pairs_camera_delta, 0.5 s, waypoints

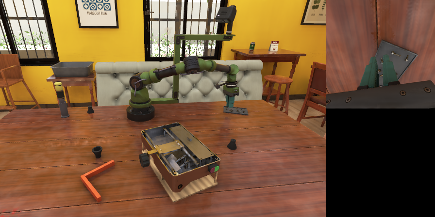R 419 -22 1222, 7 92 39, -29 -35 89, 14. Camera 535, 1 -91 -42

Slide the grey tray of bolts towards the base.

position x=+10 y=+3 z=-5 rotation rx=-4.7 ry=-40.2 rz=-18.7
